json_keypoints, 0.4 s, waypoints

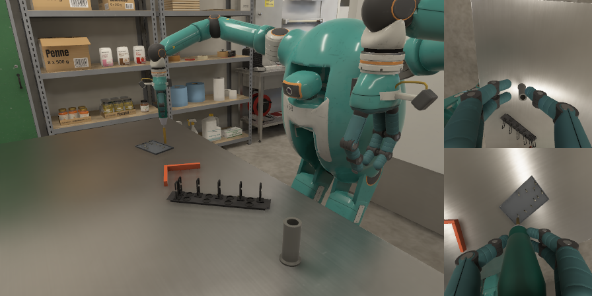R 422 -507 925, -1 0 -100, -37 -93 0, 26, tips 0 -22 145, 12 21 146, -12 22 146. L 425 433 1041, 0 0 -100, 100 0 0, 22, tips 0 20 145, 12 -19 147, -12 -18 146. Base. Camera 883 732 1259, -48 -80 -36, -85 52 -2
{"right": {"points": [422.7, -506.6, 1045.2, 430.6, -485.4, 925.1, 413.2, -528.4, 925.4], "thumb": [0.0, -21.9, 144.5], "index": [11.5, 21.5, 145.8], "middle": [-11.5, 21.8, 145.8]}, "left": {"points": [424.4, 433.1, 1161.0, 445.5, 433.1, 1041.0, 403.7, 433.0, 1040.9], "thumb": [0.0, 20.3, 145.0], "index": [11.5, -18.8, 146.6], "middle": [-11.5, -18.4, 146.2]}, "base": [0.0, 0.0, 0.000]}

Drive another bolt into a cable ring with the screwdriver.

{"right": {"points": [417.8, -505.3, 1037.7, 422.9, -491.3, 917.6, 411.1, -520.8, 917.8], "thumb": [0.0, 3.5, 132.8], "index": [11.5, 1.3, 137.8], "middle": [-11.5, 1.8, 138.6]}, "left": {"points": [424.5, 432.1, 1160.9, 445.1, 432.9, 1040.8, 403.1, 432.8, 1041.0], "thumb": [0.0, 19.5, 145.0], "index": [11.5, -18.6, 146.5], "middle": [-11.5, -18.5, 146.2]}, "base": [0.2, 1.1, 0.000]}
